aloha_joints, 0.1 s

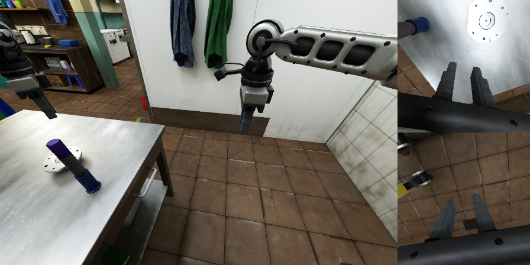R joints 105 33 -93 94 -77 94 -20, 458 -130 243, -1 0 -100, 98 -17 -1, 28. L joints 109 56 -103 57 -82 97 -48, 513 471 248, 0 0 -100, 75 66 0, 24. Torso joints 369. Base. Head 0 40. Camera 125 0 492, 77 0 -64, 0 -100 0
[1.895, 0.970, -1.805, 1.003, -1.439, 1.698, -0.831, 0.22, 1.824, 0.585, -1.624, 1.634, -1.348, 1.647, -0.343, 0.26, 0.369, 0.000, 0.000, 0.000, 0.002, 0.699]

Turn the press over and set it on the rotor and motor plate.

[1.842, 1.017, -1.846, 1.011, -1.439, 1.609, -0.839, 0.30, 1.829, 0.583, -1.621, 1.631, -1.343, 1.653, -0.345, 0.26, 0.366, 0.000, 0.000, 0.000, 0.002, 0.699]
